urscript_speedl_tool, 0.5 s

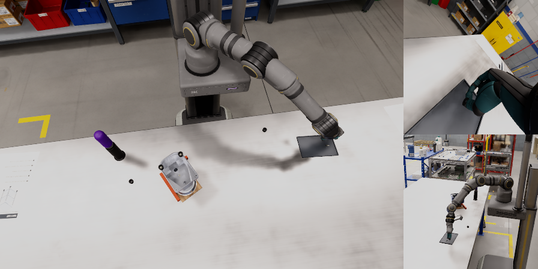R 485 849 405, 0 100 -1, 98 0 21, 0, tips 15 34 90, 16 45 91, 5 37 55. Base. Camera 870, -4 89 46, 100 4 0

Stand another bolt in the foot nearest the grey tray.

speedl(in_tool([0.009, -0.019, -0.032, 0.00, 0.00, -0.02]), a=5)
rq_move(255)
set_thumb([0.000, 0.000, 0.000])
set_index([0.000, 0.000, 0.000])
set_middle([0.000, 0.000, 0.000])
set_base([0.000, 0.000, 0.000])
